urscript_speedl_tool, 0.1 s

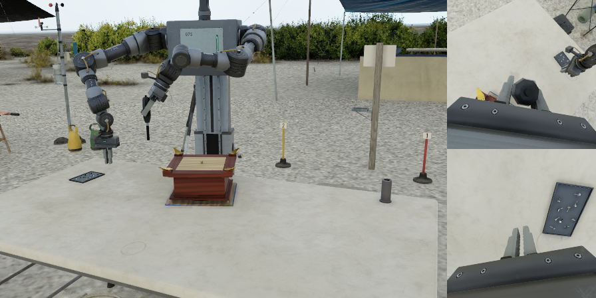R -569 605 2093, 0 100 1, -99 0 16, 9. L -340 330 1873, -56 81 -15, -25 1 97, 31. Base. Camera 698, -1 26 97, 100 2 0

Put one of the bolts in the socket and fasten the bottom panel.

speedl(in_tool([0.000, 0.216, 0.061, 0.00, -0.02, 0.50]), a=5) # right
rq_move(233) # right
speedl(in_tool([0.000, 0.000, 0.000, 0.00, 0.00, 0.00]), a=5) # left
rq_move(254) # left
set_base([0.000, 0.000, 0.00])
